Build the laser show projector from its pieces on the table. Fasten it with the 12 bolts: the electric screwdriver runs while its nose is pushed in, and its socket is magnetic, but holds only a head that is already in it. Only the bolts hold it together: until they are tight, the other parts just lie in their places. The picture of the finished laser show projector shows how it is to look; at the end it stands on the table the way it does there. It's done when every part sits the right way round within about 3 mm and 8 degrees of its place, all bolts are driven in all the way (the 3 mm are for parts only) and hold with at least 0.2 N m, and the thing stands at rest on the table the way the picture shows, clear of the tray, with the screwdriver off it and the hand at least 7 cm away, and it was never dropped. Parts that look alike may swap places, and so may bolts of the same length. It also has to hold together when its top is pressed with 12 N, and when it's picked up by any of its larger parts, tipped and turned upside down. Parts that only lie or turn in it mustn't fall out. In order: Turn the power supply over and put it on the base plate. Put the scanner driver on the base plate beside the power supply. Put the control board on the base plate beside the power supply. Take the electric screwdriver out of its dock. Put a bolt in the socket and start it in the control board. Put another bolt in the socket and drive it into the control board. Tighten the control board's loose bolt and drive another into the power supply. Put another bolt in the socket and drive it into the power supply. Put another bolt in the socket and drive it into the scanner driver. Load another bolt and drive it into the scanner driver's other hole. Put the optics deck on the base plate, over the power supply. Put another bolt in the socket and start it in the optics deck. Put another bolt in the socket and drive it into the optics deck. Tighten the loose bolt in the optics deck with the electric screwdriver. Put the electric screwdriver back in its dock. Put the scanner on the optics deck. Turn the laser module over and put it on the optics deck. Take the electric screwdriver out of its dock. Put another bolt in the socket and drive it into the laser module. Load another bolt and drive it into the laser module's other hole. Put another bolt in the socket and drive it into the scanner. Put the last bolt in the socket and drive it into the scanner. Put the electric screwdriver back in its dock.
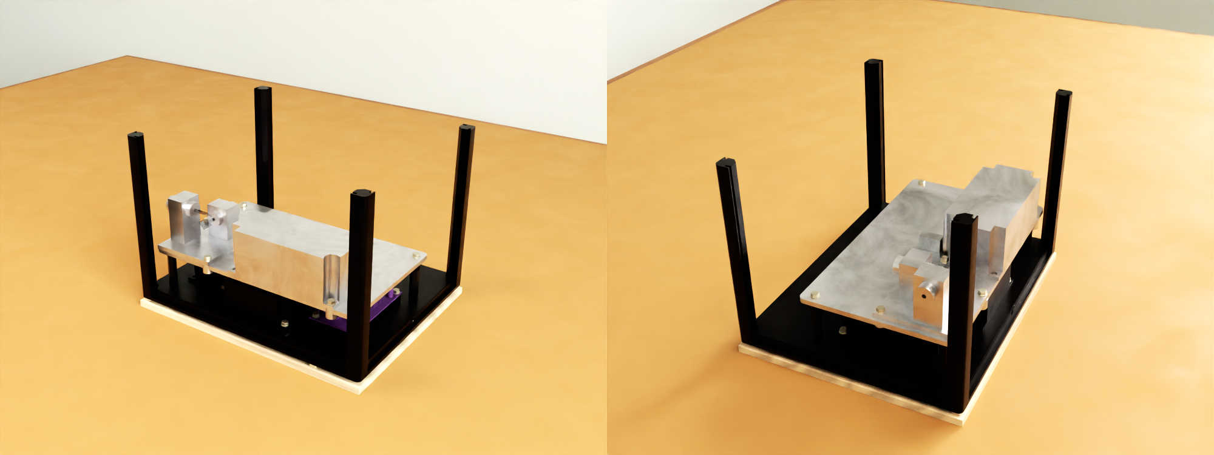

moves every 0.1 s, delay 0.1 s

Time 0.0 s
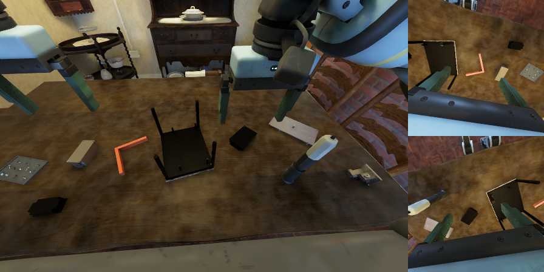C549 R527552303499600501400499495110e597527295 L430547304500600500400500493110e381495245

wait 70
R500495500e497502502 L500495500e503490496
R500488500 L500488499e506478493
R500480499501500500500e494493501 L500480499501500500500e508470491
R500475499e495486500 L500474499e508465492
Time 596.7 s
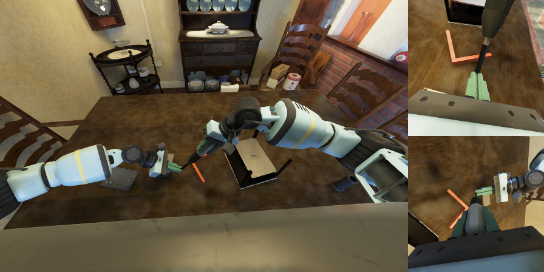C549 R500609320442582499418442496033e603573296 L475645318573568504506499400002e382579268

R501498499
R501498499
R501498499
hold
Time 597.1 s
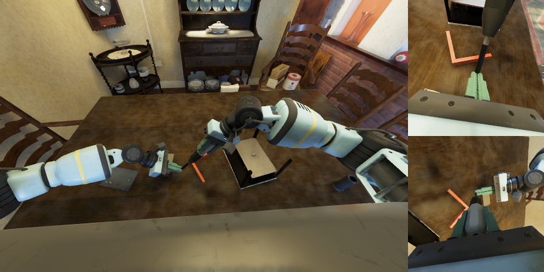C549 R501608320442581499419442497033e604573296 L476645318573568504506500400001e382579268

hold
hold
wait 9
L500499500500500500523
L501500500
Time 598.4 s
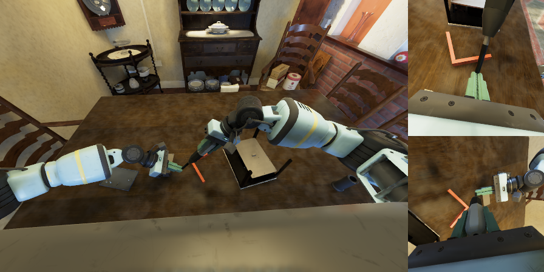C549 R501608320442582499419442497033e604573296 L476645318573568504506500400001e382579268

hold
hold
hold
hold
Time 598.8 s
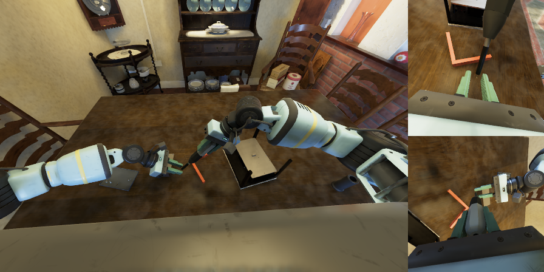C549 R501608320442581499419442497033e604573296 L476645318573568504506500400024e382579269

hold
hold
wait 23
R500498500
R501497500 L498502500
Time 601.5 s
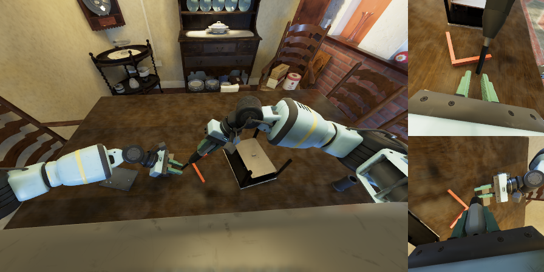C549 R501608320442581499419442497033e604573296 L476645318573568504506500400024e382579269

R503495501 L496503500
R507492502500500500500 L494504500500500502500
R510489504500500499500 L492503499500500506500
R513487507500500497500 L488499498499500511500
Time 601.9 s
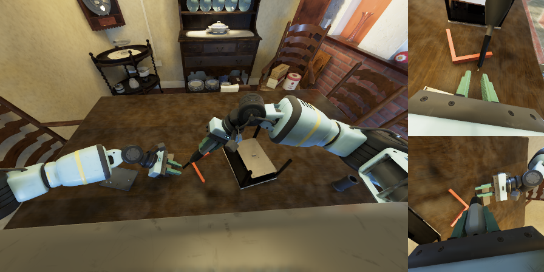C549 R503606321443582498418443497033e605572296 L474646318572569504506500400024e382579268

R517486512500500495500 L483494497499500517500
R522486516501500493500 L480486498498500523500
R526487520501500492500 L477479498498500528500
R528488523501500490500 L476475499498500531500e510463522
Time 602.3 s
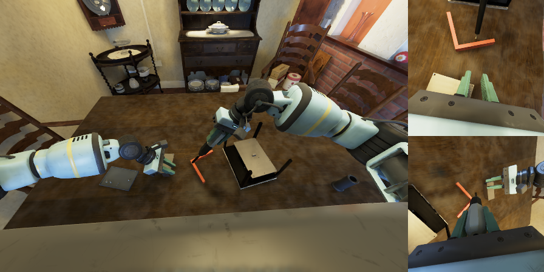C549 R511600326450587499413450496033e607567296 L467642317550587502506499400024e381570272

R529490526501500488500 L476476499498500530500
R528490526501500488500 L481478500498500526500
R527492527501500488500 L486483499498500521500
R527491527501500487500 L491488499499501514500
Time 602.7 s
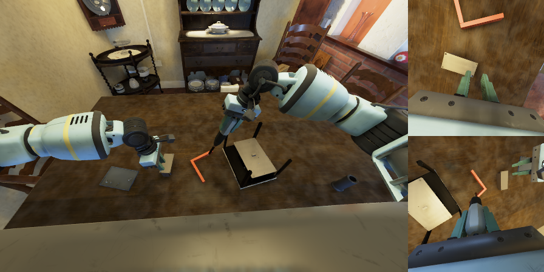C549 R524596338467594499406467496033e606559299 L457632317511599501507500400024e385556281

R527492526501500487500 L495493499499501508500
R525493525501500488500 L498497499499500504500
R523496524501500489500
R521498522501500490500 L500500499500500500500
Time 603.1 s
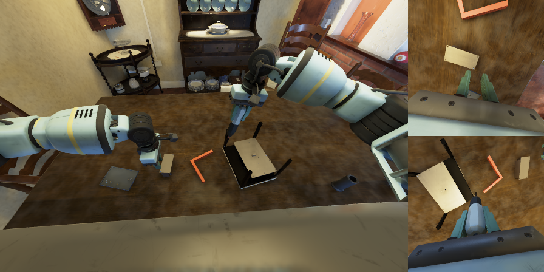C549 R535594349485599500401485495033e602553302 L455630317500600499507499400024e389553284

R518499518501500491500 L500500500
R513501514501500493500
R509502510501500496500
R505503507501500498500
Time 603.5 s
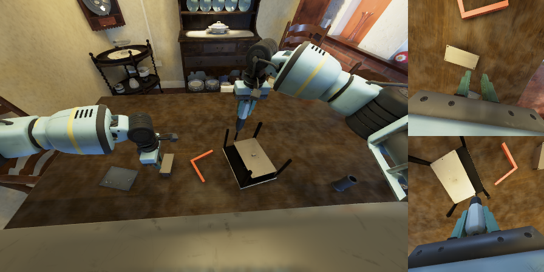C549 R542594356497600501400497495033e598550304 L455630317500600500506499400024e389553284

R503502504
hold
hold
hold
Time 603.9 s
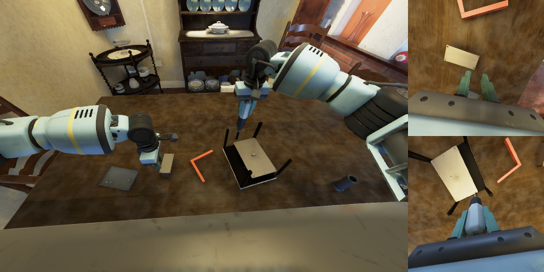C549 R543596358498600502400498495033e598550304 L455630317500600499506499400024e389553284

hold
hold
hold
hold
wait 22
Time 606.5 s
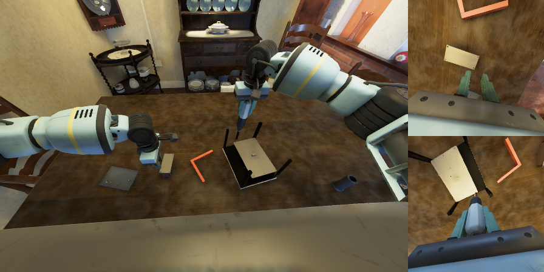C549 R543595358498600502400498495033e598550304 L455630317500600499506499400024e389553284

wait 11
R499500500
R500502500
R500503499
R501503499
R501503500
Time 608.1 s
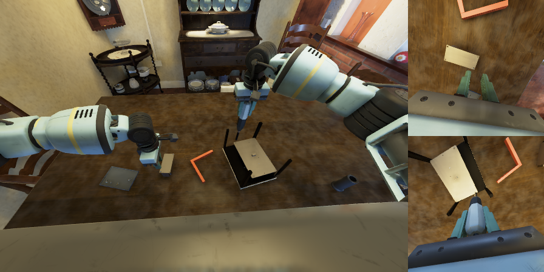C549 R543597358498600502400498495033e598551304 L455630317500600499506499400024e389553284

R501504500
R501504499
R501504499
R501504500
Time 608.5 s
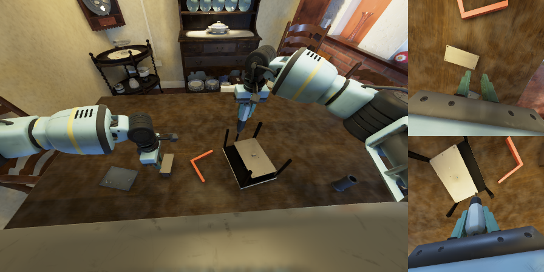C549 R544599358498600502400498495033e598552303 L455630317500600499506499400024e389553284

R500505500
R500505500
R500504500
R500504500
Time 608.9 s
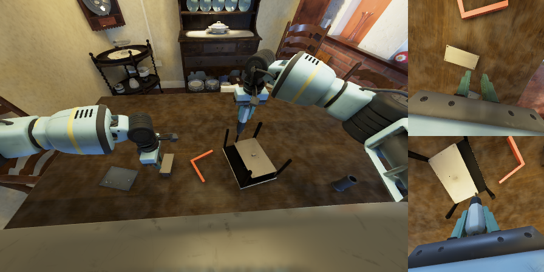C549 R544602358498600502400498495033e598553303 L455630317500600499506499400024e389553284

R500503500
R500499500
hold
R500499500
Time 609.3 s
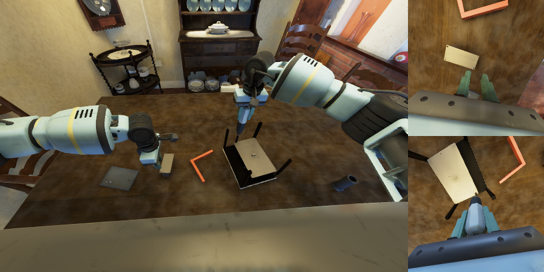C549 R544602358498600502400498495033e598553303 L455630317500600499506499400024e389553284

hold
hold
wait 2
R500499499
R499499499
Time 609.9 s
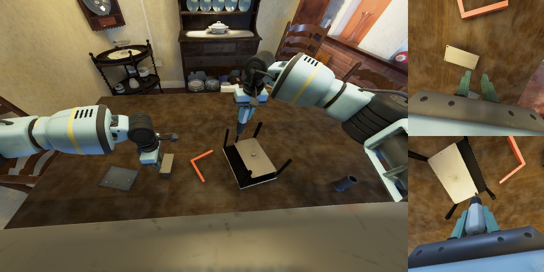C549 R544602358498600502400498495033e598553303 L455630317500600499506499400024e389553284

R499500499
R499500499
hold
R501499499
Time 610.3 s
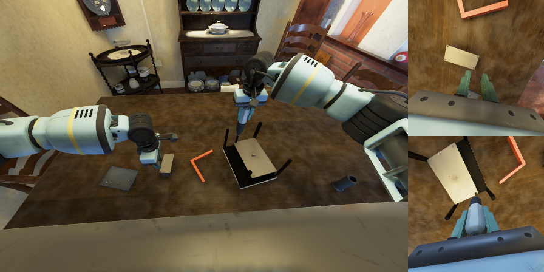C549 R544602358498600502400499495033e599553303 L455630317500600499506499400024e389553284

hold
R502500500
R501500501
R500500502
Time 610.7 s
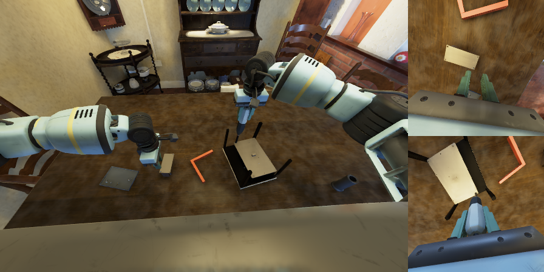C549 R544602358498600502400498495033e599554303 L455630317500600499506499400024e389553284

hold
R499499500500500499500
hold
hold
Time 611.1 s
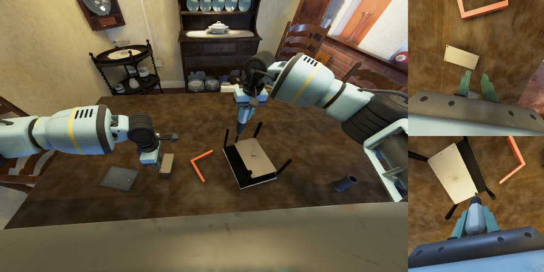C549 R544602358498600502400498495033e598553303 L455630317500600499506499400024e389553284

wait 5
R500500499
R500502499
R501504500
R501505500
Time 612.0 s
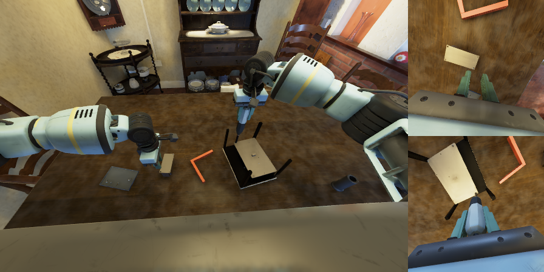C549 R544602358498600502400498495033e598554303 L455630317500600500506500400024e389553284

hold
R500504500
R500505500
hold
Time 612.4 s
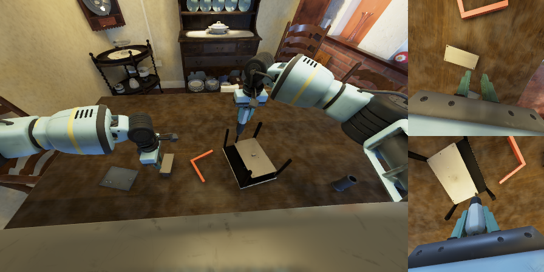C549 R544603358498600502400498495033e598554303 L455630317500600499506499400024e389553284

hold
hold
hold
hold
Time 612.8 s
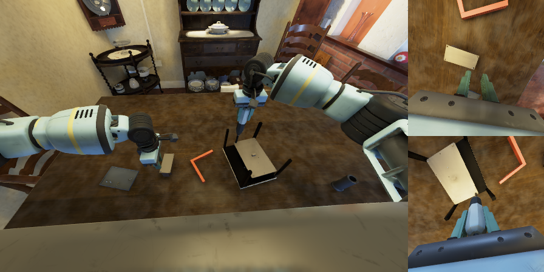C549 R544603358498600502400498495033e598554303 L455630317500600499506499400024e389553284

hold
R501505500
hold
hold
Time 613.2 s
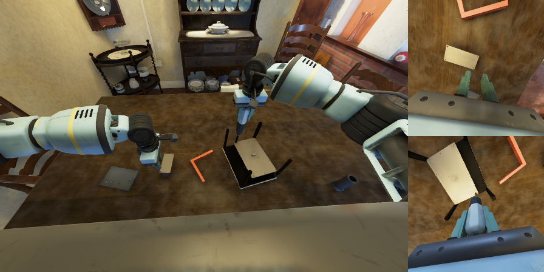C549 R544603358498600502400498495033e598554303 L455630317500600499506499400024e389553284

hold
R500505500
hold
R500505500
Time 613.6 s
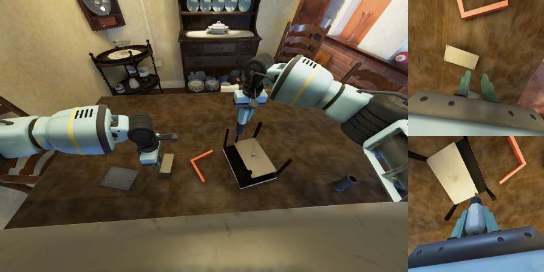C549 R544604358498600502400498495033e598554303 L455630317500600500506499400024e389553284

R501505500
hold
R501505500
R500506500
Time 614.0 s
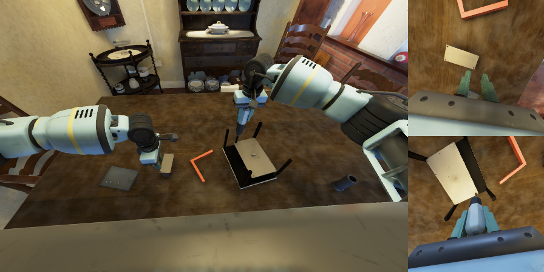C549 R544604358498600502400498495033e598554303 L455630317500600500506499400024e389553284

hold
hold
hold
hold
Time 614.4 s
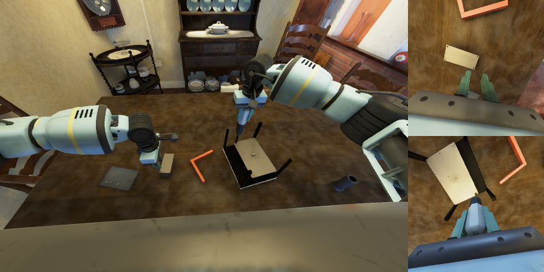C549 R544604358498600502400498495033e598554304 L455630317500600500506500400024e389553284

hold
hold
hold
hold
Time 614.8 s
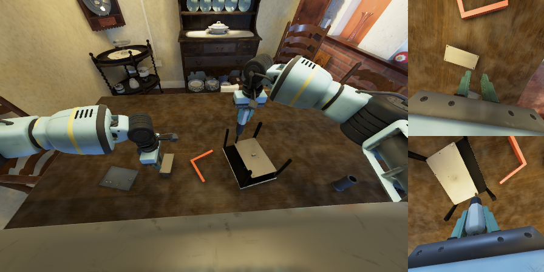C549 R544604358498600502400498495033e598554303 L455630317500600499506499400024e389553284

R501505500
R501506500
hold
hold
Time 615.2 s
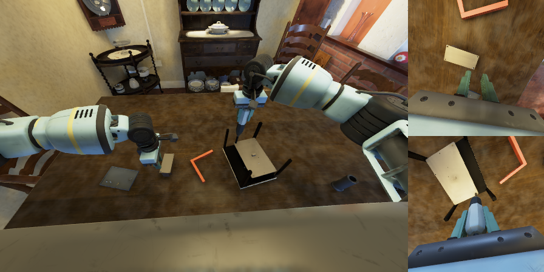C549 R544604358498600502400498495033e598554303 L455630317500600500506500400024e389553284

hold
hold
hold
hold
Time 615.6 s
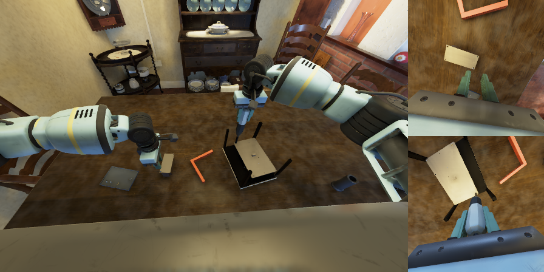C549 R544604358498600502400498495032e598555303 L455630317500600500506500400024e389553284

Re499509499
hold
hold
hold
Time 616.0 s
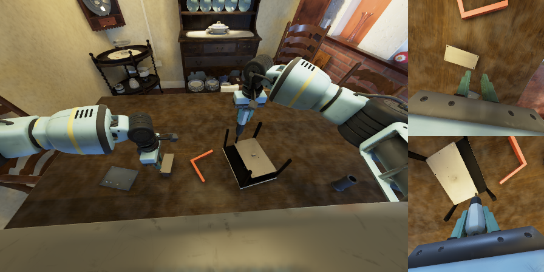C549 R544605358498600502400498495033e598556303 L455630317500600500506500400024e389553284

hold
R501504500
R501502500
R501500500
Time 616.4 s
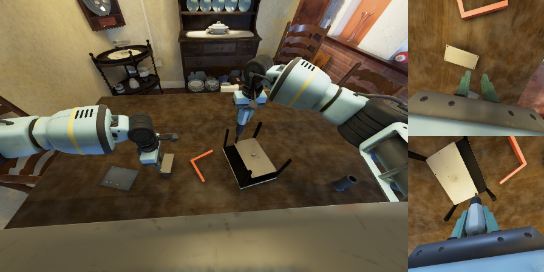C549 R544605358498600502400498495033e598556303 L455630317500600500506499400024e389553284

R501497499
R501494499
R501489500
R500481500
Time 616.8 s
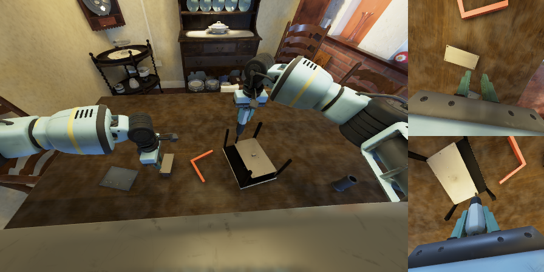C549 R544603357498600502400498495033e599556303 L455630317500600499506499400024e389553284

R499478497
R500479494
R503478490
R505477484
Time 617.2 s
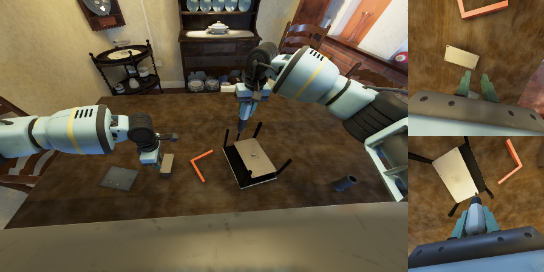C549 R544595356499600502400499495033e599552303 L455630317500600500506500400024e389553284

R508478475
R509480469e523489489
R511487462e528486485
R512495456
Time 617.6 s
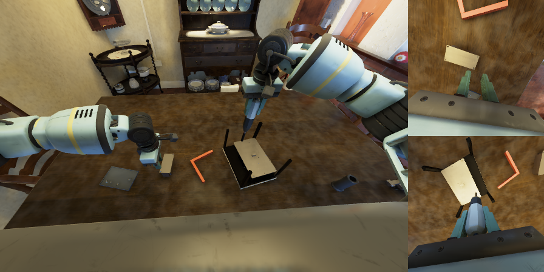C549 R547586347498600502400499495033e606548300 L455630317500600499506499400024e389553284

R513502454
R512509454
R510515458
R508519463
